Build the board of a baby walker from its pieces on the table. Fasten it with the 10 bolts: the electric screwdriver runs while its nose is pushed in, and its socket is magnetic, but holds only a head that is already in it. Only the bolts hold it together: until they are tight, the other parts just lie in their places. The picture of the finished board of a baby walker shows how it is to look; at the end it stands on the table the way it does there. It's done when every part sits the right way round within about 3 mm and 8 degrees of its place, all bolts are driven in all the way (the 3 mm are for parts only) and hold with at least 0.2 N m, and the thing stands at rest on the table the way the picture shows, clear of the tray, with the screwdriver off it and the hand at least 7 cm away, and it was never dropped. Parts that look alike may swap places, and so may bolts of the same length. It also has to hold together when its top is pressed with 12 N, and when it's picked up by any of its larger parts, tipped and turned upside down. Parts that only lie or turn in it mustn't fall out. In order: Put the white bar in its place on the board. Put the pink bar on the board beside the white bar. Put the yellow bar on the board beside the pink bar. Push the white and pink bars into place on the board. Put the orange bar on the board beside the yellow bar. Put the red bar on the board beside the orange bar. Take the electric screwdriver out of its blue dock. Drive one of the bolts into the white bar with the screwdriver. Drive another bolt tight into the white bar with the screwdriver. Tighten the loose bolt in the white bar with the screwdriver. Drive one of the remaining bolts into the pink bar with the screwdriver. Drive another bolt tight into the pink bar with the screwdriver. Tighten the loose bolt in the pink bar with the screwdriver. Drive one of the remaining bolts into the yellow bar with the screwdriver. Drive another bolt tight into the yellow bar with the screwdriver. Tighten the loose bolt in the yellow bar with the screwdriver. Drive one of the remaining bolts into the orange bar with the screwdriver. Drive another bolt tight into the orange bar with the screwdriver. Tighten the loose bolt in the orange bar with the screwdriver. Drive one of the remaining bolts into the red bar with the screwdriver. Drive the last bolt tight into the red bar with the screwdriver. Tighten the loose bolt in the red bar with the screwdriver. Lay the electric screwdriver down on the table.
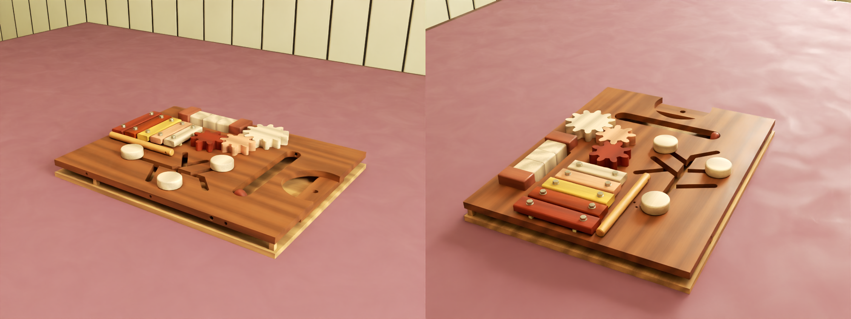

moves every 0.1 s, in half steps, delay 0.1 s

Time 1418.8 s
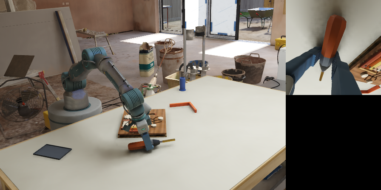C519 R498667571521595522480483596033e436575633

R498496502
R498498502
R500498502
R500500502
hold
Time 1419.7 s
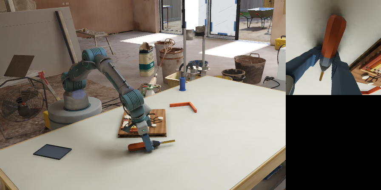C519 R498669571521595522480483596033e436576633

R500500502
R500494502
hold
R498494502
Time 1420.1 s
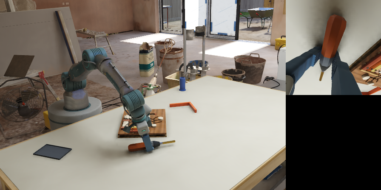C519 R499669571521595522480483596033e437576633

hold
hold
hold
R500498502500500500514
R500498502500500500507
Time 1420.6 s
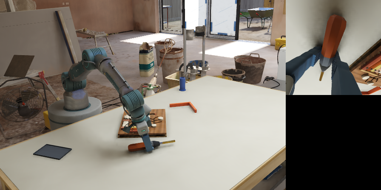C519 R498669571521595522480483596037e437576633

hold
R500500502
R500500502500500500506
R500498502
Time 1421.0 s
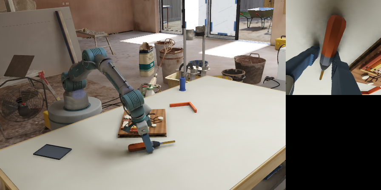C519 R498668571521595522480483596042e437576633

R500496504
R500490504
R498484506
R498466506
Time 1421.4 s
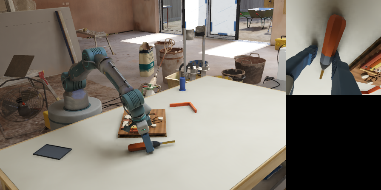C519 R498667571521595522480483596046e436575633

R500444504
R500424502
R498412504
R498410504
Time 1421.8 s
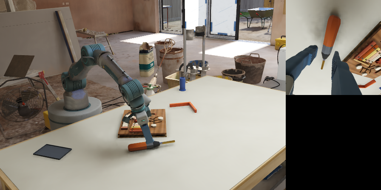C519 R498653572521595522480483596046e435570636

R498410502
R498424502
R500438502
R500462502
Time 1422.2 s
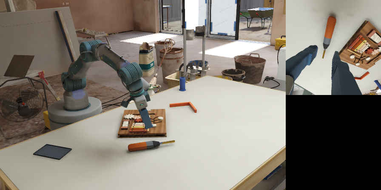C519 R498636571521595521480483596046e434567638

hold
hold
hold
hold
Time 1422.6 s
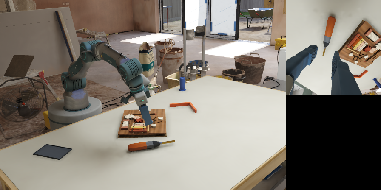C519 R498635571521595522480483596046e434567638

hold
hold
hold
hold
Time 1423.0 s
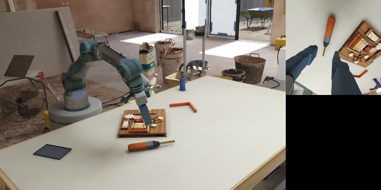C519 R498635571521595522480483596046e434567638

hold
hold
hold
hold
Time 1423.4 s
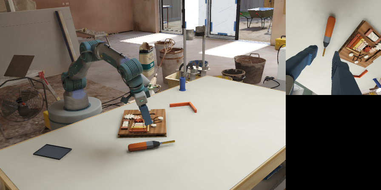C519 R498635571521595522480483596046e434567638

done
